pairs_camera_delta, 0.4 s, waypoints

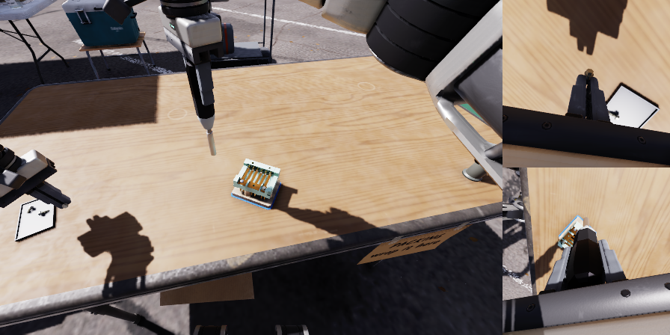R -88 -136 386, 1 66 75, -56 -62 55, 34. L -452 81 512, 25 62 75, -68 66 -32, 4. Base. Head 0 49. Camera 502, 0 -66 -76

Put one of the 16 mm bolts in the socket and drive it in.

R: position x=-2 y=-1 z=+2 rotation rx=+0.2 ry=+0.0 rz=+0.1 grip=-34 | L: position x=+101 y=-21 z=+9 rotation rx=-3.5 ry=+5.3 rz=-22.7 grip=-4 | base forward=+0 left=+0 turn_left=+0.0
